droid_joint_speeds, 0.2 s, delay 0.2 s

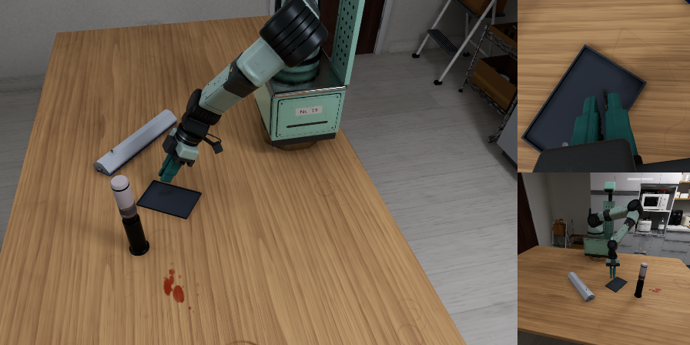R joints -76 68 -46 129 -26 -37 76, 400 188 63, 54 11 -83, 20 -98 0, 10. Camera 345 1025 859, -17 -70 -70, -98 22 2

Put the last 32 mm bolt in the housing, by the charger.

[-0.27, 0.48, 0.00, 0.01, 0.74, -0.33, -0.09, 0.89]
